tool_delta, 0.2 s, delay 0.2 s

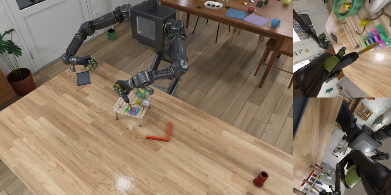R -375 988 1260, 69 12 -72, 72 1 69, 0, tips 17 39 106, 19 51 108, 6 43 70, -10 41 62, -22 40 56. L -192 903 883, -71 55 -44, 31 -32 -90, 0, tips 65 -96 79, 21 -30 72, 5 -27 61, -11 -27 54, -27 -32 60. Base. Camera 1890, -1 71 70, 100 2 0

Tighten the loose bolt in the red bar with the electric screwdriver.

R500500500t500502499i500500499m500500501r500500500l500500500 L513510450504482483500t498500501i499499497m500498499r500498497l500499498 B500500500
